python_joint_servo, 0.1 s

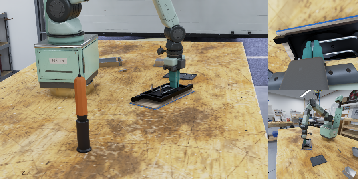R joints 9 55 15 106 -30 23 56, 465 -6 51, 0 2 -100, -48 -88 -2, 7. Camera 637 -1728 570, -19 94 -30, 98 19 -2
arm.servo_j([0.152, 0.963, 0.255, 1.846, -0.519, 0.398, 0.980])
arm.gripper.move(0.007)

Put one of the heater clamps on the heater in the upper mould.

arm.gripper.move(0.018)
